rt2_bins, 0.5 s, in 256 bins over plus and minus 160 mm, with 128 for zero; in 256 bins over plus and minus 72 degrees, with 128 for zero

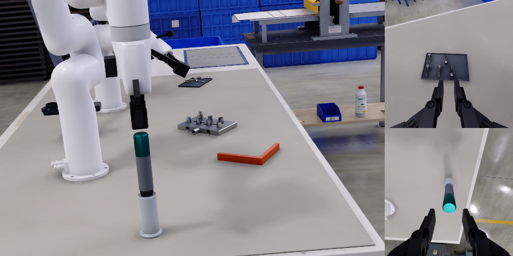R 252 -718 265, 0 0 -100, 9 -100 0, 50. L 307 662 91, 68 -30 -67, -40 -91 0, 20. Camera 347 -1870 588, 1 95 -30, 100 -3 -7

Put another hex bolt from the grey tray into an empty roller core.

0 128 128 128 128 128 128 113 128 128 110 128 128 128 199
